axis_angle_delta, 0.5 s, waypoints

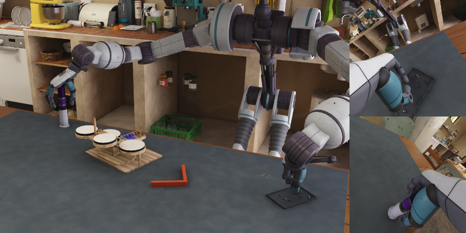R 582 -830 883, -3 -3 -100, 72 -70 0, 63, tips 21 16 153, 33 100 154, 9 100 154. L 731 305 789, -4 2 -100, 91 41 -3, 0, tips 24 -45 133, 27 -72 136, 9 -54 93. Base. Camera 2017 472 1547, -84 -41 -37, -44 90 0

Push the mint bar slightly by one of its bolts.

right position: -0.1 0.0 14.0; gripper: 6.4; thumb: 0.0 0.0 0.0; index: 0.0 0.0 0.0; middle: 0.0 0.0 0.0
left index: 0.0 0.0 0.0; middle: 0.0 -0.1 -0.1
base: 0.0 0.0 0.0
